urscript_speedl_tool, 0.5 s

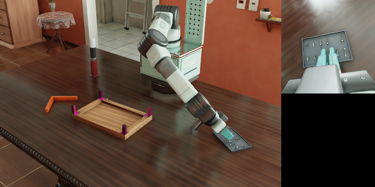R 350 779 1147, 63 74 21, 31 0 -95, 10. Camera 815, 0 46 89, 100 0 0

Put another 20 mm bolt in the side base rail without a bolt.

speedl(in_tool([-0.006, 0.002, 0.007, 0.00, 0.00, 0.00]), a=5)
rq_move(228)
